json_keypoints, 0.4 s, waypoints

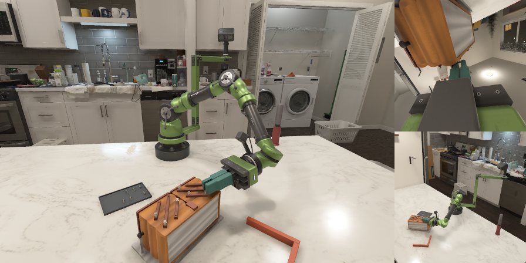R 403 -262 131, -37 -92 -15, 92 -38 5, 6. Camera 634 -599 417, -59 74 -33, 78 62 0
{"arm": {"points": [446.8, -152.0, 148.9, 390.8, -257.2, 130.3, 414.7, -267.0, 131.7]}}

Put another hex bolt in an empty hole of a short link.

{"arm": {"points": [448.5, -150.9, 148.6, 395.1, -257.2, 130.4, 413.5, -264.8, 131.4]}}
